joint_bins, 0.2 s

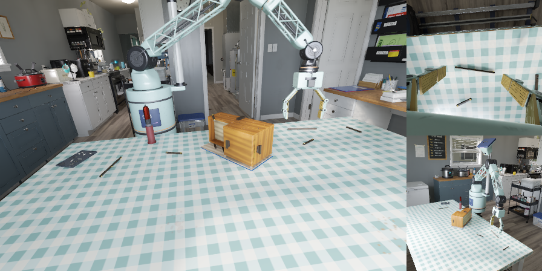R joints -70 59 79 -7 43 87, 376 866 69, 8 -3 -100, 21 98 -1, 167. Torso joints 155. Base. Camera 1327 231 430, -92 8 -39, 11 99 -6

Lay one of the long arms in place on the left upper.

128 131 127 128 125 128 242 128 128 128 128
